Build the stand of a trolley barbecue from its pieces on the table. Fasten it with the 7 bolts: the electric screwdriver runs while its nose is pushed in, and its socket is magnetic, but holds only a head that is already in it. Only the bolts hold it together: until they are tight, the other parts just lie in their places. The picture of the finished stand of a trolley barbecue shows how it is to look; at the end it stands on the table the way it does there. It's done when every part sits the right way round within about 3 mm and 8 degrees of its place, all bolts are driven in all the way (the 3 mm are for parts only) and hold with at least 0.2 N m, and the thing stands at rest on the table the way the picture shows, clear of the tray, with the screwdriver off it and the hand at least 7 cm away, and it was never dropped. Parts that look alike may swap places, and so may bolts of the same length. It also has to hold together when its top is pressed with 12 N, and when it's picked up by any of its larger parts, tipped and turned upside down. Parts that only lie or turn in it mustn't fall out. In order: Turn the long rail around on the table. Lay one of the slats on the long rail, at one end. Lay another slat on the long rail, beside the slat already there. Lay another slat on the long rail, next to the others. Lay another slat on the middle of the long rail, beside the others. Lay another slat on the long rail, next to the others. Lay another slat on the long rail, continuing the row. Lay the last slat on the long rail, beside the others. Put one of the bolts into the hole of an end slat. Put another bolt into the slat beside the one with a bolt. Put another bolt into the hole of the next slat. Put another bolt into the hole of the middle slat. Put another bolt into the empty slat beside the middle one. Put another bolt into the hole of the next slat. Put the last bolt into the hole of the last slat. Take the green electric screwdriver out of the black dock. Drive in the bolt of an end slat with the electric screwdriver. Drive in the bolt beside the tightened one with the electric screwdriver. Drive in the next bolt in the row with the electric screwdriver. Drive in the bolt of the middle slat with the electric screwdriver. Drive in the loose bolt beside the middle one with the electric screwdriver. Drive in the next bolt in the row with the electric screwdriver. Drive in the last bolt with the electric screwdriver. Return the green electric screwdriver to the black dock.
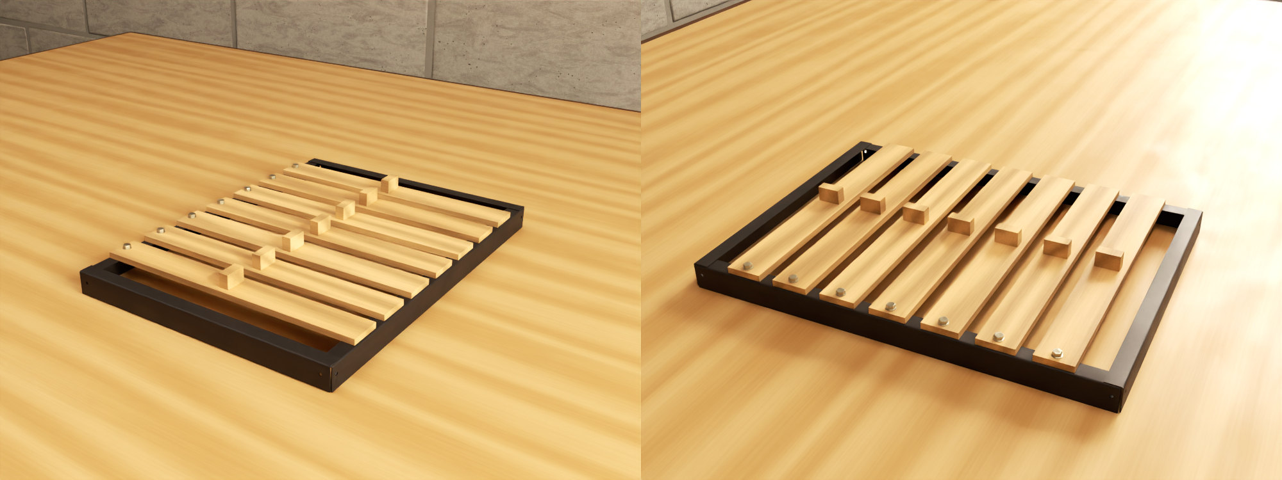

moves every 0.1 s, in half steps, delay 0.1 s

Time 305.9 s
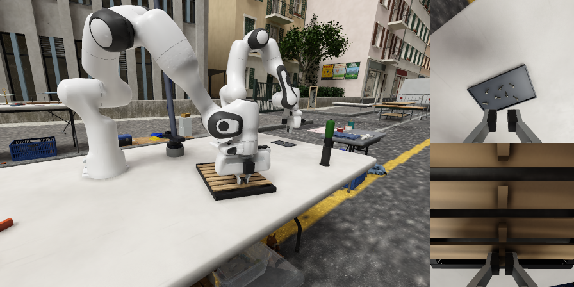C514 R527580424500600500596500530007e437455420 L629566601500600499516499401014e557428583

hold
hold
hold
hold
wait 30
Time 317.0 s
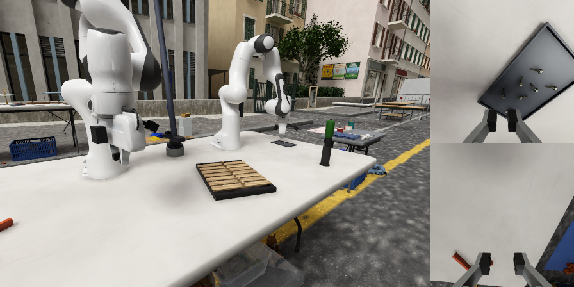C514 R443543373500600500574500433030e397423457 L620579610500600501470501405014e565433589

L501522496498502499500
L498526496
L498520499
L498514499
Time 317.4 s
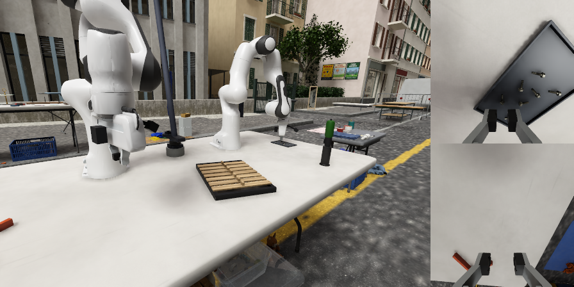C514 R443543373500600500574500433030e397423457 L620583610500600500469500405014e569436591

L500510497
L501506498
L502506501
hold
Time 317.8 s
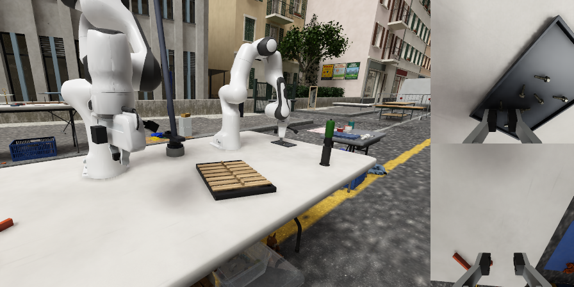C514 R443543373500600500574500433030e397423457 L620585610500600500469500405014e571437591

L498504499
L500502500
L498504499
hold
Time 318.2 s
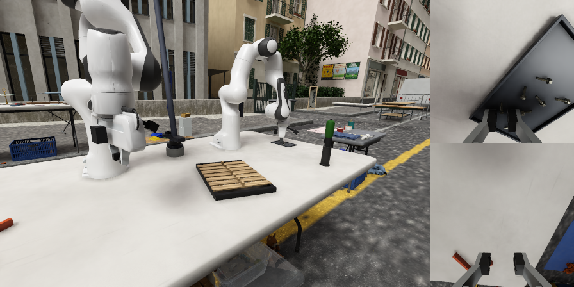C514 R443543373500600500574500433030e397423457 L620586610500600500469500405014e572437591

hold
hold
L500502500
hold
L502502501
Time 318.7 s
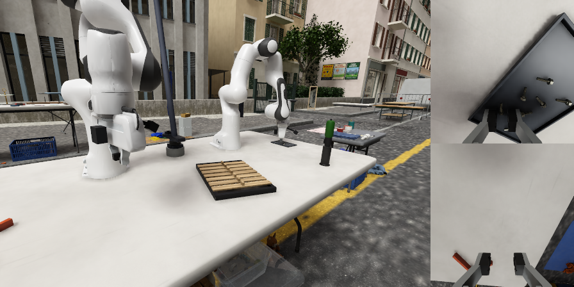C514 R443543373500600500574500433030e397423457 L620586610500600500469500405014e572438592

L502502501
hold
L500504500
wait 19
L500500500
L500498500
hold
hold
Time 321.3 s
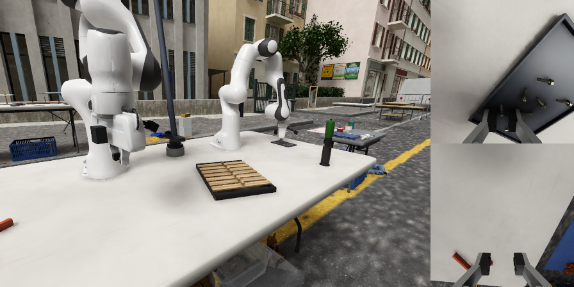C514 R443543373500600500574500433030e397423457 L620586610500600500469500405014e572438591

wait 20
L500500500500500500496
hold
L500500500500500500496
L500500500500500500497
hold
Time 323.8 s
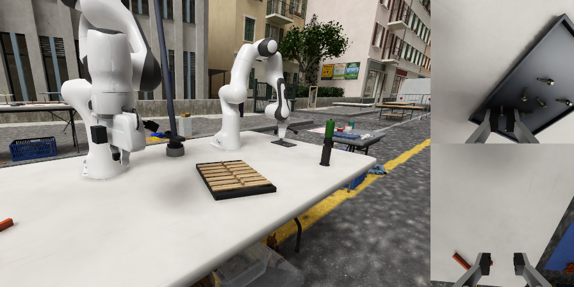C514 R443543373500600500574500433030e397423457 L620586610500600500469500405010e572438591

hold
hold
L500500500500500500497
hold
hold
